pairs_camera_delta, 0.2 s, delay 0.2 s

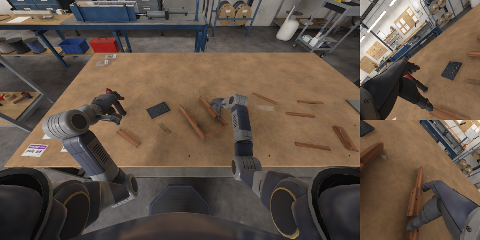R 237 -59 812, 0 57 82, -25 -80 55, 96, tips 17 -13 123, 22 106 124, 6 106 125, -10 40 66, -21 39 60. L -270 -44 535, 0 26 97, 0 97 -26, 96, tips 15 12 123, 21 -106 124, 4 -106 125, -13 -107 122, -28 -104 102. Base. Head 0 55. Camera 667, 0 -57 -82

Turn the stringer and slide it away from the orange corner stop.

R: position x=-25 y=+0 z=+0 rotation rx=-0.2 ry=-9.7 rz=-14.0 thumb thumb_x=-3 thumb_y=+1 thumb_z=+0 index index_x=+3 index_y=-1 index_z=+0 middle middle_x=+0 middle_y=+0 middle_z=+0 ring ring_x=+0 ring_y=+0 ring_z=+0 little little_x=+0 little_y=+0 little_z=+1 | L: position x=+0 y=+0 z=+0 | base forward=+0 left=+0 turn_left=+0.0
